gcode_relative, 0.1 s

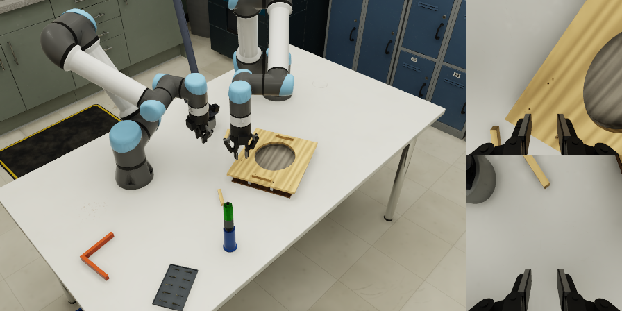R 168 -155 115, -15 11 -98, 99 1 -15, 30. L 354 -114 110, 1 0 -100, 54 84 0, 30. Camera 1286 -1002 1202, -56 51 -65, 69 72 -3

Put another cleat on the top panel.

T1 G91 G1 X-5.4 Y3.5 Z-1.9 A-0.4 B-1.3 C3.5 S30.2
T2 G91 G1 X5.5 Y-19.8 Z-0.4
